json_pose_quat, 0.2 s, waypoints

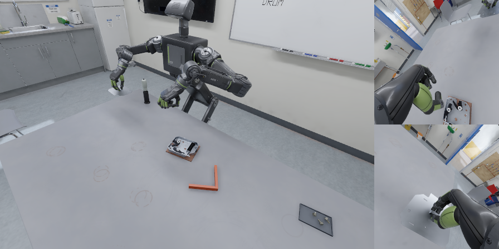R 445 -203 169, 0 -1 -100, 100 -3 0, 3, tips 15 37 124, 23 55 125, 6 55 125, -10 43 56, -22 42 51. L 461 303 243, -1 -1 -100, -82 57 0, 12, tips 17 -28 107, 17 -67 108, 6 -43 74, -10 -40 66, -21 -39 59. Base. Camera 945 833 714, -59 -50 -63, -66 75 2
{"right": {"position": [0.445, -0.203, 0.169], "rotation": [0.004, 0.718, 0.696, 0.000], "gripper": 0.003, "thumb": [0.015, 0.037, 0.124], "index": [0.023, 0.055, 0.125], "middle": [0.006, 0.055, 0.125], "ring": [-0.010, 0.043, 0.056], "little": [-0.022, 0.042, 0.051]}, "left": {"position": [0.461, 0.303, 0.243], "rotation": [0.005, 0.465, -0.885, 0.003], "gripper": 0.012, "thumb": [0.017, -0.028, 0.107], "index": [0.017, -0.067, 0.108], "middle": [0.006, -0.043, 0.074], "ring": [-0.010, -0.040, 0.066], "little": [-0.021, -0.039, 0.059]}, "base": [0.000, 0.000, 0.000]}

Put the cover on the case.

{"right": {"position": [0.444, -0.202, 0.182], "rotation": [0.004, 0.718, 0.696, -0.001], "gripper": 0.001, "thumb": [0.017, 0.054, 0.118], "index": [0.021, 0.046, 0.121], "middle": [0.005, 0.047, 0.121], "ring": [-0.010, 0.044, 0.055], "little": [-0.021, 0.042, 0.051]}, "left": {"thumb": [0.017, -0.027, 0.107], "index": [0.018, -0.066, 0.108]}}
